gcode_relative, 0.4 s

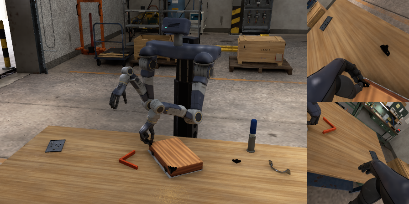R 321 -283 169, 0 0 -100, 100 0 0, 96, tips 15 -12 123, 21 106 124, 4 106 125, -13 107 122, -28 104 102. L 500 70 64, -6 29 -95, -29 91 30, 4, tips 15 -40 123, 24 -58 124, 7 -58 124, -10 -43 56, -22 -42 50. Base. Camera 1891 978 946, -79 -50 -35, -53 85 -1

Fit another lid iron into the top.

T2 G91 G1 X-0.4 Y0.3 Z-0.3 A0.0 B0.0 C0.0 S16.3
T2 M100 (thumb) -0.2 11.8 2.8
T2 M100 (index) 0.4 -5.7 1.8
T2 M100 (middle) 0.1 -5.8 1.7
T2 M100 (ring) 0.1 3.6 10.0
T2 M100 (little) -0.6 2.2 5.6
